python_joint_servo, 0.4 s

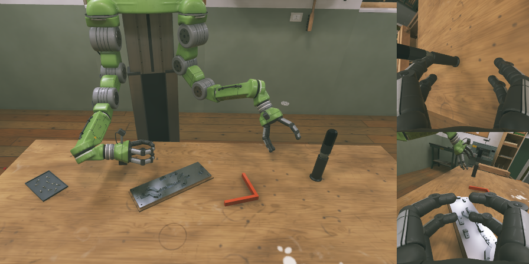R joints 13 -7 65 26 125 -123 21, 521 -47 131, 5 99 -12, 97 -2 24, 18, tips 18 -17 131, 18 17 131, -18 17 131, -18 -17 131. L joints 32 -22 65 70 29 -77 46, 571 473 133, 69 30 -66, -29 -72 -63, 101, tips 18 61 148, 18 -57 149, -18 -57 149, -18 57 149. Torso joints 635. Base. Camera 1292 -64 717, -81 20 -55, 23 97 1
right.servo_j([0.225, -0.125, 1.129, 0.449, 2.175, -2.154, 0.365])
right.gripper.move(0.018)
right.move_thumb(0.018, -0.017, 0.131)
right.move_index(0.018, 0.017, 0.131)
right.move_middle(-0.018, 0.017, 0.131)
right.move_ring(-0.018, -0.017, 0.131)
left.servo_j([0.567, -0.376, 1.139, 1.229, 0.509, -1.350, 0.803])
left.gripper.move(0.101)
left.move_thumb(0.018, 0.061, 0.148)
left.move_index(0.018, -0.057, 0.149)
left.move_middle(-0.018, -0.057, 0.149)
left.move_ring(-0.018, 0.057, 0.149)
torso.move(0.635)
base.move(0.000, 0.000, 0.000)

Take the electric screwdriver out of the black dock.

right.servo_j([0.225, -0.125, 1.129, 0.449, 2.174, -2.153, 0.364])
left.servo_j([0.712, -0.399, 1.011, 1.266, 0.709, -0.918, 0.854])
left.gripper.move(0.088)
left.move_thumb(0.018, 0.053, 0.147)
left.move_index(0.018, -0.048, 0.148)
left.move_middle(-0.018, -0.049, 0.148)
left.move_ring(-0.018, 0.048, 0.148)
